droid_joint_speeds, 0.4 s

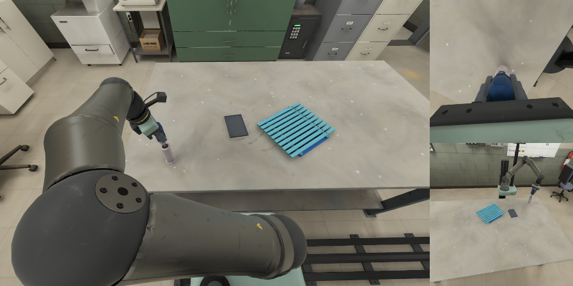R joints -99 40 -70 101 25 65 80, 387 342 184, 15 -21 -97, -83 -56 0, 33. Torso joints 433. Base. Camera 5 149 673, 57 -1 -82, -2 -100 0

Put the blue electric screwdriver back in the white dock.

[0.04, 0.05, 0.07, 0.05, 0.05, -0.10, -0.01, 0.79, 0.000, 0.000, 0.000, 0.000]
